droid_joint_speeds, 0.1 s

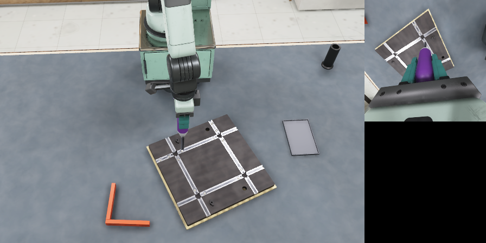R joints 1 25 7 127 -6 28 -81, 370 4 203, 0 0 -100, -100 -4 0, 34. Camera 1001 -31 1071, -58 3 -81, 5 100 0

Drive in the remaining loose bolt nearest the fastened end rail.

[-0.26, 0.06, -0.31, 0.02, 0.26, -0.10, -0.25, 0.74]
